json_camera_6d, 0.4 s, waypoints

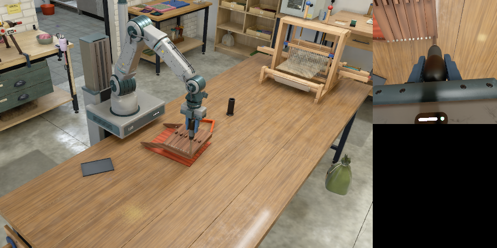R 26 21 1553, -7 85 51, 86 31 -40, 34. Base. Camera 1863, 4 -83 -55
{"arm": {"position": [0.026, 0.021, 1.553], "rotation": [0.500, -0.418, 0.758, 0.864, 0.307, -0.400], "gripper": 0.034}, "base": [0.000, 0.000, 0.000]}

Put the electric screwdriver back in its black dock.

{"arm": {"position": [0.050, 0.005, 1.592], "rotation": [0.451, -0.118, 0.885, 0.865, 0.301, -0.401], "gripper": 0.024}, "base": [0.000, 0.000, 0.000]}
